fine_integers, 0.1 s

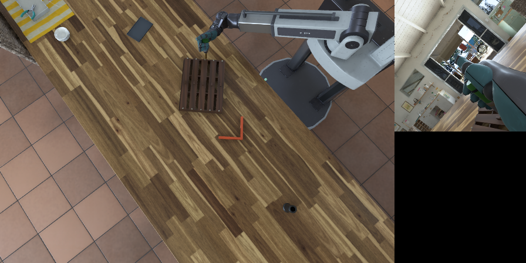R 579 -384 245, 52 85 10, 84 -53 10, 0, tips 66 95 79, 21 40 79, 5 36 76, -11 35 75, -28 39 75. Base. Camera 1005 122 1434, -11 -17 -98, -79 61 -2
57949,-38357,24519,-14851,-9288,-17439,0,6559,9518,7927,2132,3966,7905,510,3582,7632,-1103,3465,7496,-2772,3930,7461,0,0,0

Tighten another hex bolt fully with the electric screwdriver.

57863,-38137,23595,-14819,-9560,-17436,0,6393,9595,7954,2178,3921,7265,537,3640,6983,-1116,3444,6934,-2770,3881,7225,-1,-2,0
